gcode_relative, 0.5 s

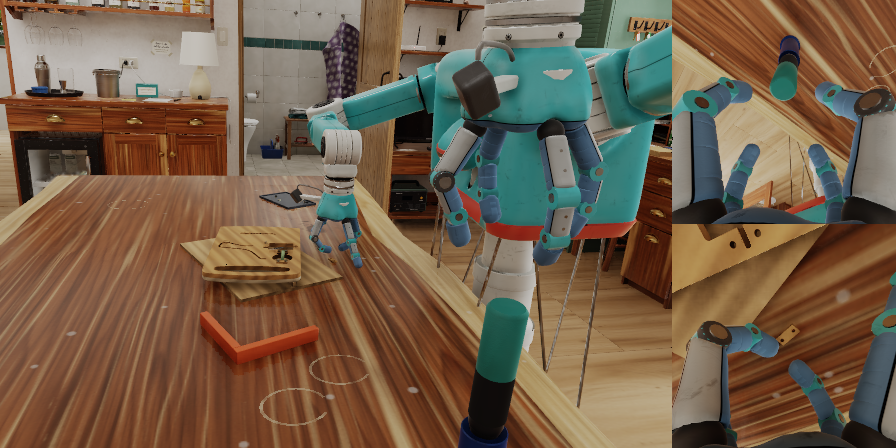R 344 -55 786, 1 -2 -100, -93 -37 0, 17, tips 0 -15 111, 96 0 109, 0 15 111, -93 0 111. L 297 599 1053, -9 -3 -100, 100 3 -9, 69, tips 0 42 123, 42 0 123, 0 -41 123, -41 0 123. Base. Camera 477 953 1166, -12 -95 -30, -99 12 5

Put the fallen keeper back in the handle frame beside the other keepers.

T1 G91 G1 X2.3 Y-5.1 Z-19.6 A0.0 B0.1 C-1.3 S16.6
T1 M100 (ring) 1.2 0.0 1.0
T2 G91 G1 X0.0 Y0.0 Z0.0 A0.0 B0.0 C0.0 S69.5
